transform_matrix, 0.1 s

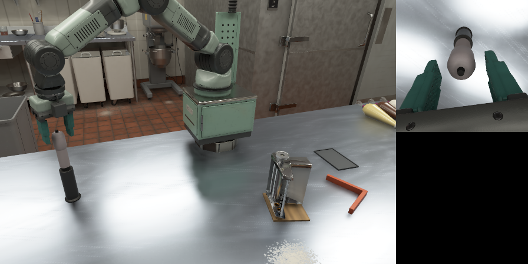R 200 -596 230, -12 -7 -99, -48 88 0, 56. Camera 975 -466 579, -84 32 -44, 35 94 1
matrix: -0.868 -0.481 -0.120 0.200 -0.476 0.877 -0.070 -0.596 0.139 -0.004 -0.990 0.230; gripper: 0.056

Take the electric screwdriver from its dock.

matrix: -0.868 -0.481 -0.120 0.197 -0.476 0.877 -0.072 -0.598 0.140 -0.005 -0.990 0.212
